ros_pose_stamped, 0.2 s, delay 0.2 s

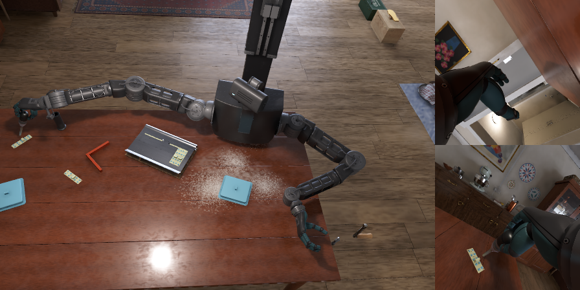R 243 -1056 183, 7 -51 -86, 12 -85 51, 27, tips 16 27 124, 21 69 125, 4 69 124, -12 66 122. L 577 390 114, 42 91 0, -91 42 0, 75, tips 15 -2 125, 21 -92 126, 4 -92 125, -12 -92 122. Base. Camera 1141 -77 1419, -60 -2 -80, -15 99 8
right_pose: {position: {x: 0.2426, y: -1.0565, z: 0.1833}, orientation: {x: 0.962, y: 0.067, z: 0.020, w: 0.266}}
right_gripper: {position: 0.0271}
right_thumb: {thumb_x: 0.0158, thumb_y: 0.0269, thumb_z: 0.1238}
right_index: {index_x: 0.0210, index_y: 0.0689, index_z: 0.1251}
right_middle: {middle_x: 0.0041, middle_y: 0.0690, middle_z: 0.1243}
right_ring: {ring_x: -0.0122, ring_y: 0.0655, ring_z: 0.1215}
left_pose: {position: {x: 0.5770, y: 0.3899, z: 0.1138}, orientation: {x: -0.381, y: 0.597, z: 0.380, w: 0.595}}
left_gripper: {position: 0.0747}
left_thumb: {thumb_x: 0.0146, thumb_y: -0.0021, thumb_z: 0.1247}
left_index: {index_x: 0.0213, index_y: -0.0918, index_z: 0.1258}
left_middle: {middle_x: 0.0041, middle_y: -0.0918, middle_z: 0.1252}
left_ring: {ring_x: -0.0124, ring_y: -0.0920, ring_z: 0.1215}
base: {forward: 0.0000, left: 0.0000, turn_left: 0.000}

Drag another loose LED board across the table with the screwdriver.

right_pose: {position: {x: 0.2567, y: -1.0558, z: 0.1742}, orientation: {x: 0.955, y: -0.004, z: -0.005, w: 0.296}}
right_gripper: {position: 0.0121}
right_thumb: {thumb_x: 0.0195, thumb_y: 0.0607, thumb_z: 0.1099}
right_index: {index_x: 0.0196, index_y: 0.0439, index_z: 0.1156}
right_middle: {middle_x: 0.0049, middle_y: 0.0611, middle_z: 0.1220}
right_ring: {ring_x: -0.0123, ring_y: 0.0661, ring_z: 0.1216}
left_pose: {position: {x: 0.5771, y: 0.3895, z: 0.1138}, orientation: {x: -0.381, y: 0.597, z: 0.380, w: 0.595}}
left_gripper: {position: 0.0749}
left_thumb: {thumb_x: 0.0146, thumb_y: -0.0019, thumb_z: 0.1246}
left_index: {index_x: 0.0213, index_y: -0.0920, index_z: 0.1258}
left_middle: {middle_x: 0.0041, middle_y: -0.0917, middle_z: 0.1253}
left_ring: {ring_x: -0.0123, ring_y: -0.0921, ring_z: 0.1215}
base: {forward: 0.0001, left: -0.0001, turn_left: 0.000}
